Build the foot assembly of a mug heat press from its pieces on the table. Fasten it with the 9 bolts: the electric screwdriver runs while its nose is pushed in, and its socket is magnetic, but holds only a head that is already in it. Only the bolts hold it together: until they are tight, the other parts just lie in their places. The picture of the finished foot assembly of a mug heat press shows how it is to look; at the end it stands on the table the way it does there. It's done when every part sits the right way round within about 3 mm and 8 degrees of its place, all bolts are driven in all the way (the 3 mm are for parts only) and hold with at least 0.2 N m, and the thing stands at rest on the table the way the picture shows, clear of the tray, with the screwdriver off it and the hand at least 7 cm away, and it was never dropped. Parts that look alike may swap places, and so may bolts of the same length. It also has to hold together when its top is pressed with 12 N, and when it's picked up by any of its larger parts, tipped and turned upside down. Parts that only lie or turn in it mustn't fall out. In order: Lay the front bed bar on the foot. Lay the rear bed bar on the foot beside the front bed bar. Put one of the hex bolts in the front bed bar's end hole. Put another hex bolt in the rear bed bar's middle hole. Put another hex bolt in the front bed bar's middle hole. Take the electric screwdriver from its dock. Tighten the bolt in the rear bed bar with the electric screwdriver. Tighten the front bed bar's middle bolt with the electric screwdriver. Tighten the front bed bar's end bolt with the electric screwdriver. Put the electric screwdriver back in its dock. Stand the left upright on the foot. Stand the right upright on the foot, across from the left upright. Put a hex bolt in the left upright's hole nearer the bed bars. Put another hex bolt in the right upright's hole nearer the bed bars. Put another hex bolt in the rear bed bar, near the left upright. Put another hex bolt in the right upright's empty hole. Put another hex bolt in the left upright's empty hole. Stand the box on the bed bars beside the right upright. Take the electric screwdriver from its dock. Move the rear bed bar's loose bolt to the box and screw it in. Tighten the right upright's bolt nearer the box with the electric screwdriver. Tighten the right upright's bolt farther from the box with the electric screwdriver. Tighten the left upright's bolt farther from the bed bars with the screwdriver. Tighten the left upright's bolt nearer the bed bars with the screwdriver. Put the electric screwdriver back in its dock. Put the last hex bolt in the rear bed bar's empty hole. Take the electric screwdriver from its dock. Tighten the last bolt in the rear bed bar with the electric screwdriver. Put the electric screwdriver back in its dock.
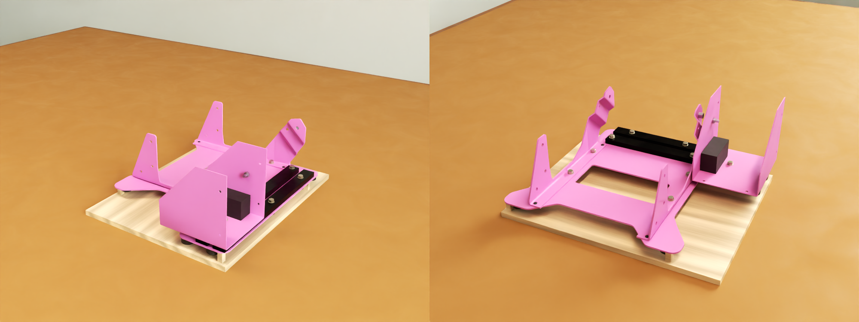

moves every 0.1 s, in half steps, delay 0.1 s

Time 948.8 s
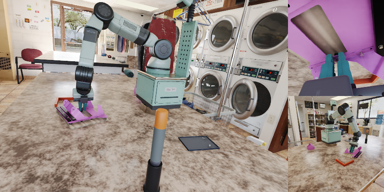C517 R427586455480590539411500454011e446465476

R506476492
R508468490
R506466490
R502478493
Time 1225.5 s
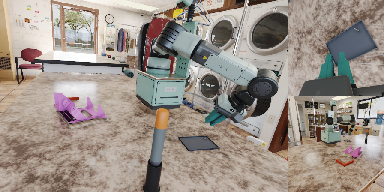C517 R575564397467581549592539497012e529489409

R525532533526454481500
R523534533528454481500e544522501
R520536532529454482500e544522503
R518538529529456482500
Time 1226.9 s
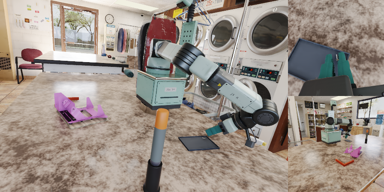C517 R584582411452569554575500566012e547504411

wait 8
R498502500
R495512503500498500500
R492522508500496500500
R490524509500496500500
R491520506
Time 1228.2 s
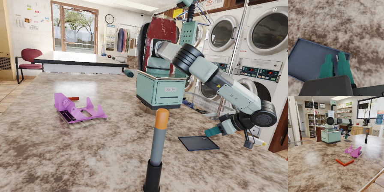C517 R584584412452569553574500567012e547505411

R493514506
R495510505
R497508505
R499510504
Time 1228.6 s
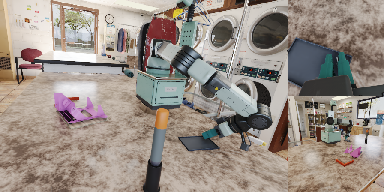C517 R582587413451569553574500567012e546507411

R499508502
R500506500
R500502500
hold
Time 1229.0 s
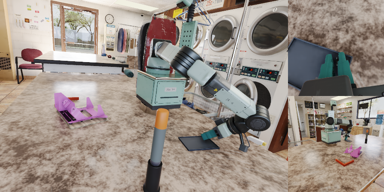C517 R582589414451569553574500567012e546508411

R500500500500500500488
hold
hold
hold
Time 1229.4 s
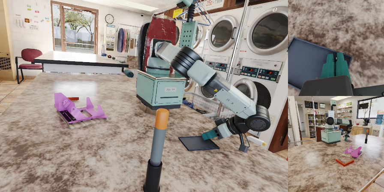C517 R582589414451569553574500567006e546508411

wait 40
R500496500
R496480501498502500500
R489462499497506503500
R473454492492518508500
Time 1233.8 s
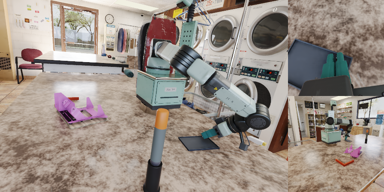C517 R581586414451570553574501567006e545507411

R457456486487530514500
R442462482484542517500
R433464478481548521500e425462496
R430468476481552523500
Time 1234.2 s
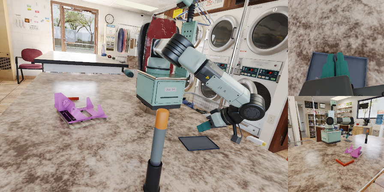C517 R572578411457571556587515547006e535498409

R431470478482552525500
R435474481484552525500
R434474482482552527500
R434476484484552527500
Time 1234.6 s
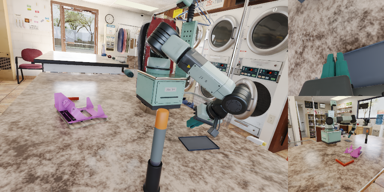C517 R558572406467572561593535509006e521490410

R435480488486550526500
R433480488486552526500
R431482489486552526500
R432482490488552528500
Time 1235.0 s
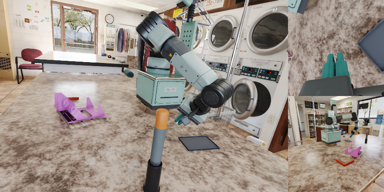C517 R544567403476573564581551472006e509482412

R434482490488552528500e452472520
R435482489490552527500
R432484490490552527500
R430486491493552529500
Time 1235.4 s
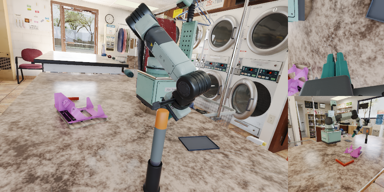C517 R530564401486575565553561441006e499475417

R426486492495552528500
R425490490495552528500
R428492491495552528500
R426496494497552528500
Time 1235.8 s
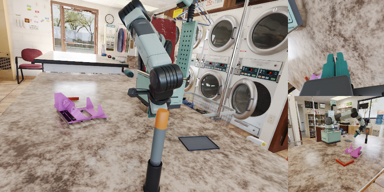C517 R515561399496576565514565425006e491470421

R424496494497552528500
R421496497497552528500
R424496501499552527500
R424500501501552527500
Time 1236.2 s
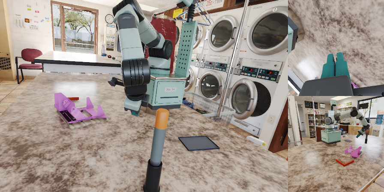C517 R499560398505577563472562427006e485467426

R422502503501552529500
R419502506503552528500
R411500508503554528500
R413502507504554526500
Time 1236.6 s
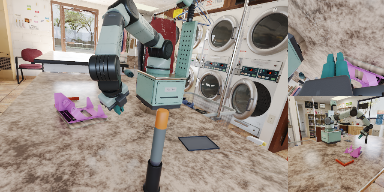C517 R482560399513578561435553445006e479467429

R413504506504554526500
R411508508504554526500e465524517
R406508513507552527500
R402510521507554527500
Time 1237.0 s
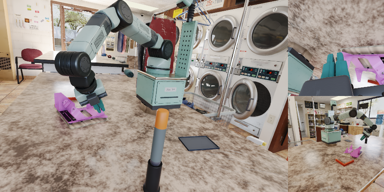C517 R464561401522580556411540478006e473470433

R404510522508554525500
R403512531508554523500
R400514536510554524500
R399514540510552524500
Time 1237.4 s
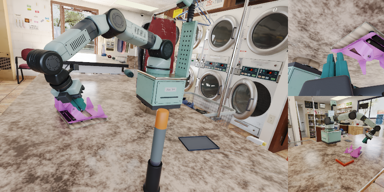C517 R443564406529581551404523517006e466477437

R404516537510550522500
R416518534509544518500
R427520529508538516500
R443524527507532513500
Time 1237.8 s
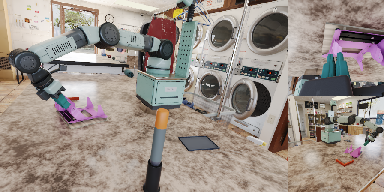C517 R425567413534582546413508549006e459490441

R464534528506522509500
R488546526503514505500
R505552521
R513550517500502502500
